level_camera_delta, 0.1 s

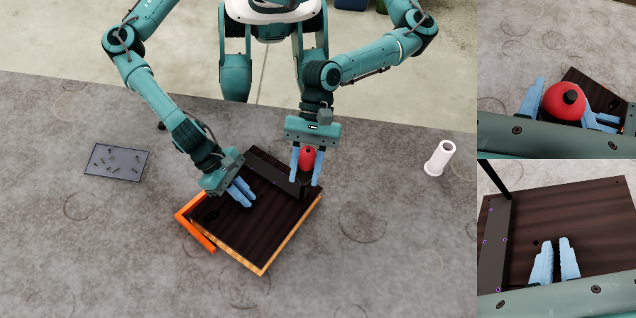R 26 1004 533, 62 69 -36, -50 -1 -87, 11. L 137 855 503, -15 65 -75, -98 2 22, 34. Base. Camera 1830, 0 84 54, 100 0 0

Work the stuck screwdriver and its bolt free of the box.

R499515501502500503501 L496502498501500501476 B500500500
